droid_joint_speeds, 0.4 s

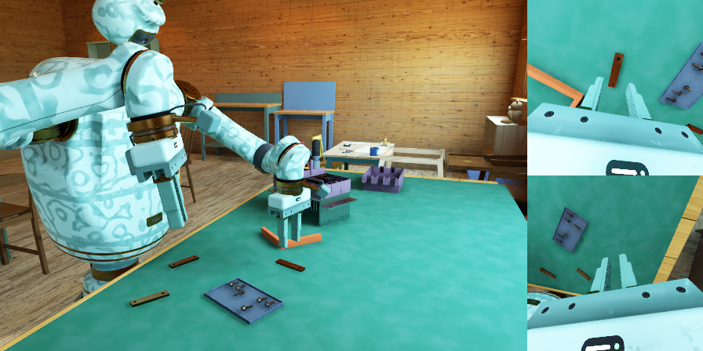R joints 92 66 -69 121 129 -116 67, 453 -289 252, 16 8 -98, 43 -90 -1, 17. L joints 62 21 -59 96 105 -134 -86, 487 96 73, -1 0 -100, -28 -96 0, 40. Torso joints 277. Base. Camera 798 -733 445, -40 88 -23, 91 41 -1

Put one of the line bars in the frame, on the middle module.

[0.01, 0.00, 0.00, 0.00, 0.01, -0.01, 0.00, 0.85, -0.26, -0.08, 0.14, -0.15, -0.40, 0.17, -0.33, 0.64, -0.002, 0.000, 0.000, 0.000]
